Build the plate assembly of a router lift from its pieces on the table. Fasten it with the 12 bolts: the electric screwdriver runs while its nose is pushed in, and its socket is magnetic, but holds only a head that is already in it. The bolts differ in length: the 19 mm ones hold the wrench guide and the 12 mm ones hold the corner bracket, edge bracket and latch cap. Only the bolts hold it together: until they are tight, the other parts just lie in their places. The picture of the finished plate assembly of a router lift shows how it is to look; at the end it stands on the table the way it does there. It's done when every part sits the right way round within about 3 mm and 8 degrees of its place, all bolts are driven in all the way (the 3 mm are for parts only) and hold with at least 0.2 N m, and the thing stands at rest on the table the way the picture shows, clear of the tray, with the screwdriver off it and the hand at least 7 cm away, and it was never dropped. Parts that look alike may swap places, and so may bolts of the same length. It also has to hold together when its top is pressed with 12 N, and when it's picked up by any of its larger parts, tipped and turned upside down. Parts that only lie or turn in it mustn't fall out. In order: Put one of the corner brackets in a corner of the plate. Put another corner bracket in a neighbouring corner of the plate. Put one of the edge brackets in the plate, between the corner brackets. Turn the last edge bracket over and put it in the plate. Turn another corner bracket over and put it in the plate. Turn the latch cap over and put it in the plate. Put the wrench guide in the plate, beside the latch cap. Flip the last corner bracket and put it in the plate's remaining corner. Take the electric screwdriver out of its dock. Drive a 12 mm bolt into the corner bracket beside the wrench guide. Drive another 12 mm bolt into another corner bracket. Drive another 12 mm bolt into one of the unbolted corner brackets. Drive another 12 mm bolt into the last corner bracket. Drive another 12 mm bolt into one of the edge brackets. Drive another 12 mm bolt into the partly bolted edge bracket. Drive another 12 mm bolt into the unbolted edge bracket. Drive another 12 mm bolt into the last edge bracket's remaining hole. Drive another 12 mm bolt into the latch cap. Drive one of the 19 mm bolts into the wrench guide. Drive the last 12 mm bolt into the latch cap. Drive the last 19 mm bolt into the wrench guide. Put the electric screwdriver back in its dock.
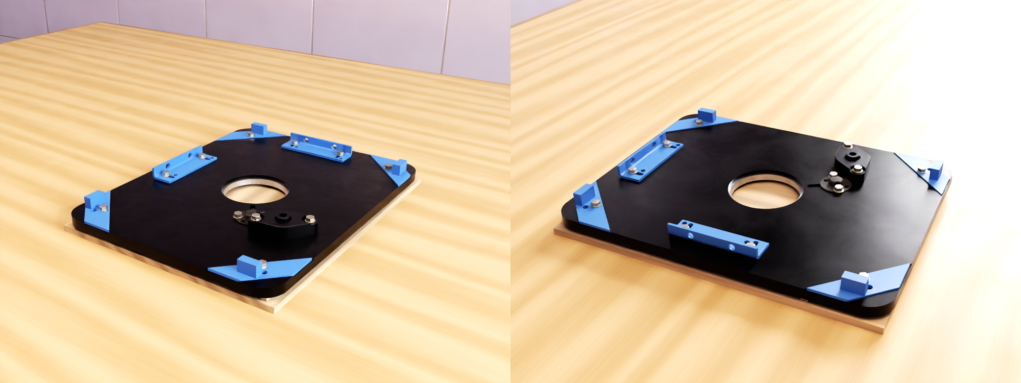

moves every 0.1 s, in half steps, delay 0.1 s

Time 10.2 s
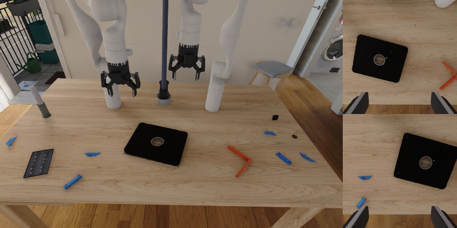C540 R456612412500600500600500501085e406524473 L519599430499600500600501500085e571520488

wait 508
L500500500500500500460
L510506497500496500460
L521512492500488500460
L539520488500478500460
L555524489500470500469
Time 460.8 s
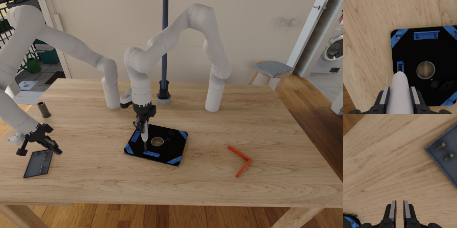C540 R379673386536593503417530547010e366550444 L475647402500600500532500595029e530544453

R467508491513534511500
R469506491513532511500
R469504491513534513500
R467506491511534513500
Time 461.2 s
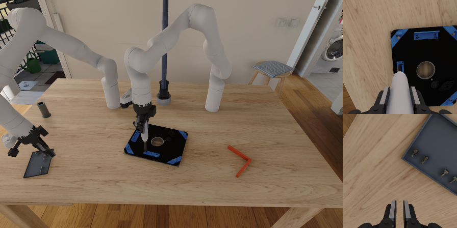C540 R372675384529595504430519569010e369551441 L475647402500600500532500595029e530544453

R469506489511534511500
R469510491511534511500
R471512491511534513500
R471518491509532511500
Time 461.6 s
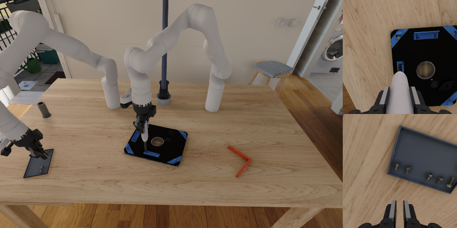C540 R365676382523597505449507586010e372553437 L475647402500600500532500595029e530544453

R473532491507528509500
R479548494505520508500
R493550495
R496542500
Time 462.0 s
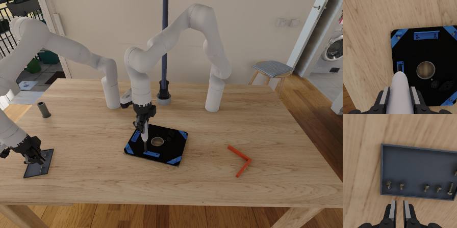C540 R361685380518598507465500594010e374559431 L475647402500600500532500595029e530544453

R498530504
R500522504
R500514502500500500500
R500512502
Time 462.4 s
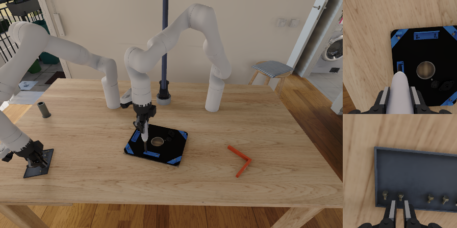C540 R360690381518598506465500594010e373561430 L475647402500600500532500595029e530544453

hold
R500504500
R500502500
hold
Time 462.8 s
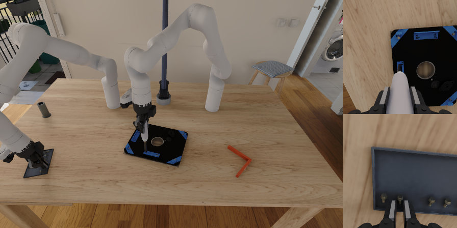C540 R360691381518598507465500594010e372561429 L475647402500600500532500595029e530544453

R500502500
hold
hold
hold
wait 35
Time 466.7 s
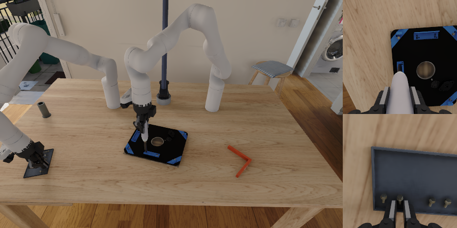C540 R360691381518598507465500594010e372561429 L475647402500600500532500595029e530544453

hold
hold
hold
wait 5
R500502500500500500490
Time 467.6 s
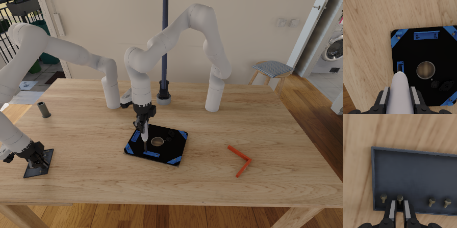C540 R360691381518598507465500594010e372561429 L475647402500600500532500595029e530544453

L500500500
hold
L502502500
hold
